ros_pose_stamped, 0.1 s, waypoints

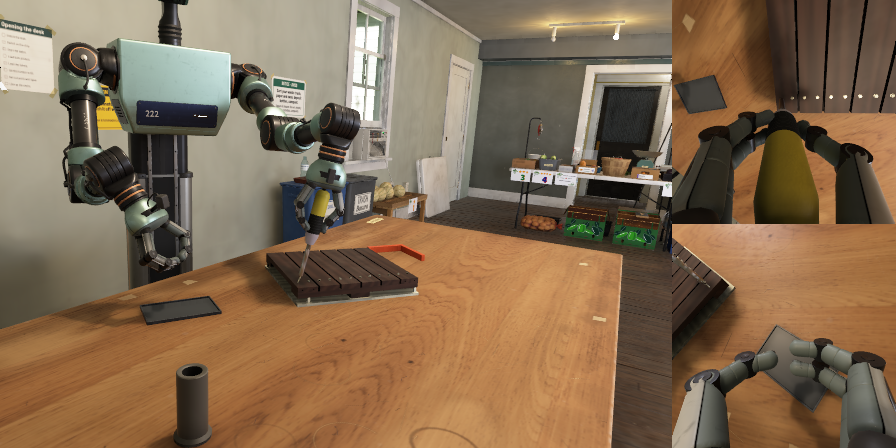R 608 -143 867, 41 46 -79, 53 -82 -21, 11, tips 0 -15 130, 12 14 130, -12 13 130. L 661 144 937, -6 -19 -98, 33 93 -19, 23, tips 0 21 145, 12 -18 146, -12 -20 146. Base. Camera 1544 -415 1168, -80 56 -21, 56 83 5
right_pose: {position: {x: 0.6079, y: -0.1429, z: 0.8674}, orientation: {x: -0.916, y: -0.234, z: -0.269, w: 0.182}}
right_gripper: {position: 0.0110}
right_thumb: {thumb_x: 0.0000, thumb_y: -0.0147, thumb_z: 0.1297}
right_index: {index_x: 0.0115, index_y: 0.0136, index_z: 0.1301}
right_middle: {middle_x: -0.0115, middle_y: 0.0131, middle_z: 0.1303}
left_pose: {position: {x: 0.6608, y: 0.1441, z: 0.9372}, orientation: {x: -0.167, y: -0.981, z: 0.097, w: 0.012}}
left_gripper: {position: 0.0232}
left_thumb: {thumb_x: 0.0000, thumb_y: 0.0210, thumb_z: 0.1451}
left_index: {index_x: 0.0115, index_y: -0.0184, index_z: 0.1459}
left_middle: {middle_x: -0.0115, middle_y: -0.0202, middle_z: 0.1459}
base: {forward: 0.0000, left: 0.0000, turn_left: 0.000}

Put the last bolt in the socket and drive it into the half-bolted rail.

right_pose: {position: {x: 0.6077, y: -0.1432, z: 0.8674}, orientation: {x: -0.917, y: -0.231, z: -0.271, w: 0.182}}
right_gripper: {position: 0.0109}
right_thumb: {thumb_x: 0.0000, thumb_y: -0.0146, thumb_z: 0.1297}
right_index: {index_x: 0.0115, index_y: 0.0138, index_z: 0.1302}
right_middle: {middle_x: -0.0115, middle_y: 0.0132, middle_z: 0.1302}
left_pose: {position: {x: 0.6534, y: 0.1214, z: 0.9389}, orientation: {x: -0.168, y: -0.985, z: 0.027, w: 0.007}}
left_gripper: {position: 0.0089}
left_thumb: {thumb_x: 0.0000, thumb_y: 0.0000, thumb_z: 0.1359}
left_index: {index_x: 0.0115, index_y: -0.0041, index_z: 0.1403}
left_middle: {middle_x: -0.0115, middle_y: -0.0043, middle_z: 0.1397}
base: {forward: -0.0001, left: 0.0000, turn_left: 0.000}
